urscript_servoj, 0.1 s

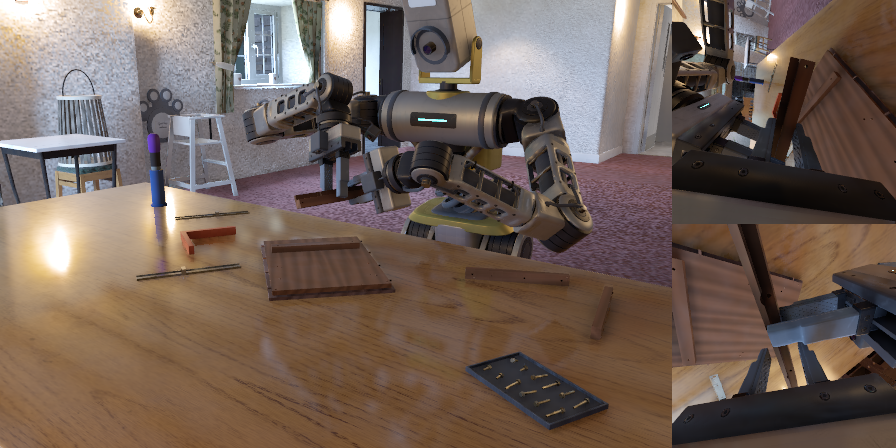R joints 86 26 -71 106 74 -87 -85, 469 -11 926, 35 28 -89, 23 90 37, 38. L joints 51 28 -38 94 111 -79 35, 430 7 925, -23 -90 -38, 10 37 -93, 24. Torso joints 287. Base. Camera 1312 636 1151, -77 -59 -26, -61 79 0
servoj([1.4978, 0.4533, -1.2434, 1.8470, 1.2885, -1.5166, -1.4884]) # right
rq_move(166) # right
servoj([0.8874, 0.4894, -0.6712, 1.6358, 1.9396, -1.3809, 0.6171]) # left
rq_move(199) # left
set_torso([0.287])
set_base([0.000, 0.000, 0.0000])

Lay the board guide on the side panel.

servoj([1.4968, 0.4547, -1.2437, 1.8486, 1.2877, -1.5162, -1.4880]) # right
rq_move(248) # right
rq_move(221) # left
